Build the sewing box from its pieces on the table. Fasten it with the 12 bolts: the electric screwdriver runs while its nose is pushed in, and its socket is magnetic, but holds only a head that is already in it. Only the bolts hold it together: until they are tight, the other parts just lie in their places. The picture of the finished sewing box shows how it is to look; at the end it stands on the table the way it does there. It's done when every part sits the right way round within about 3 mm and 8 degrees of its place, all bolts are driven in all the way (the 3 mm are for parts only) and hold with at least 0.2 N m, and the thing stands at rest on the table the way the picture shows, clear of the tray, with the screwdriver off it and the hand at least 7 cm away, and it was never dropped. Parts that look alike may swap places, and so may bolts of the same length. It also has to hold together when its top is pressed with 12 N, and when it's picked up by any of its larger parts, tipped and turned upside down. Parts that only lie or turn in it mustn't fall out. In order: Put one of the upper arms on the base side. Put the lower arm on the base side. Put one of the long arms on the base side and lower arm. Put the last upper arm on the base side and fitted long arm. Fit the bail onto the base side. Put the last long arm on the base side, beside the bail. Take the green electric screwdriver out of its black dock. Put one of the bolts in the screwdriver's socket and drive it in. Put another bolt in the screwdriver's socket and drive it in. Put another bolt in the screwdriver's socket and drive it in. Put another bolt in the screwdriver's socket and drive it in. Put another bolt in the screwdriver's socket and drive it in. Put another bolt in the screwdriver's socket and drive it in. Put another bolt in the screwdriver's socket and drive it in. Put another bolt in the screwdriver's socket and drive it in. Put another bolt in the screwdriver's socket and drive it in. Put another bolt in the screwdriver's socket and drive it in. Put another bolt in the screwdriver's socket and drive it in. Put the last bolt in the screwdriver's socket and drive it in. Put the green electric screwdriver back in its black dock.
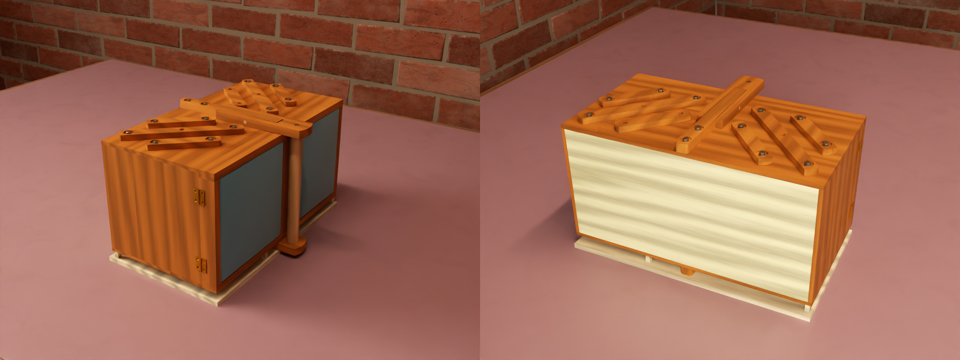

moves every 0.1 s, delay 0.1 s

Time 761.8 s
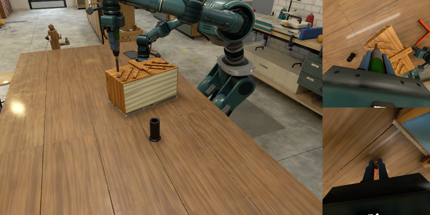C532 R477649566500600502492502400013e503595638 L453575488498600499524502597031e525539482

R500503500
hold
hold
hold
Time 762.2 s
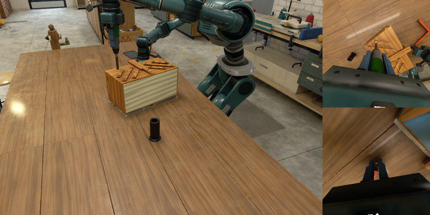C532 R477651566500600502492502400013e503596638 L452573488498600499524502597031e525538483

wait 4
R500501500
R501503500
R501505500
R500505500500501500500
R500505500
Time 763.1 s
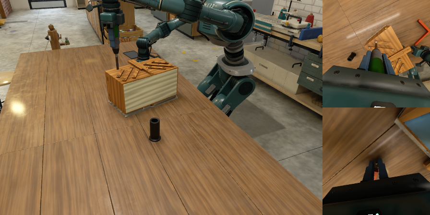C532 R477652567500600502492502400013e504596638 L452573488498600499524502597031e525538483

R500504500500500500500
R500500500
hold
hold
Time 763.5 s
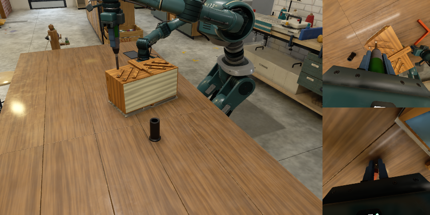C532 R477653567500600502491502400013e504596638 L453573488498600499524502597031e525538483

hold
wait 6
R500500500500500500493
hold
hold
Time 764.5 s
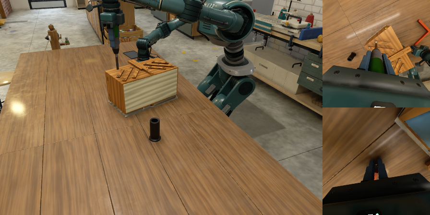C532 R477653566500600502491502400007e504596638 L452573488498600499524502597031e525538483

hold
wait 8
R502499500
R504497500
R505497500
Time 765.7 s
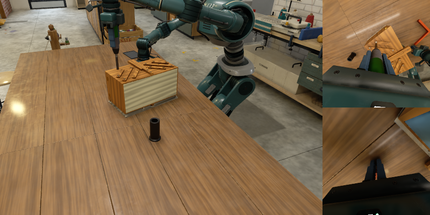C532 R477653566500600502491502400006e504596638 L452573488498600499524502597031e525538483

R507498499
R508500499
R509500500
R508501500
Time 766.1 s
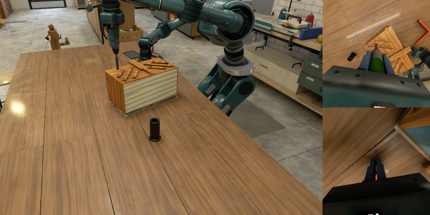C532 R480652566500600502491502400006e504597639 L452573488498600499524502597031e525538483

R507502499
R505502499
hold
R500500500500500500507
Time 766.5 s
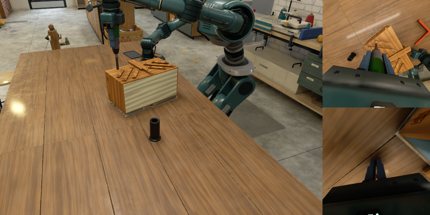C532 R483653566500600502491502400006e504598639 L452573488498600499524502597031e525538483

R500500500
hold
hold
hold
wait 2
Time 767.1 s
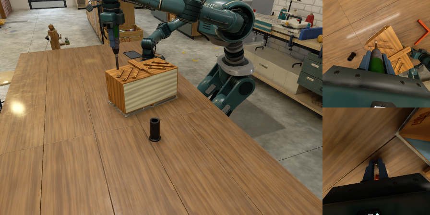C532 R483653566500600502491502400013e504598639 L452573488498600499524502597031e525538483

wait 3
R500499500
R500496500
R498493501
R494492502
R490494501
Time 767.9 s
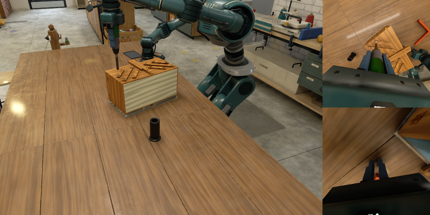C532 R482650566500600502491502400013e504596640 L452573488498600499524502597031e525538483

R490496501
R493498501
hold
R499500500
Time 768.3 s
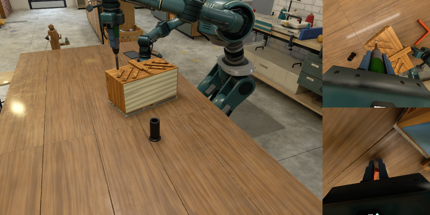C532 R478649567500600502491502400013e503595639 L452573488498600499524502597031e525538483

hold
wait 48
R500502500
R500504500
R500505499
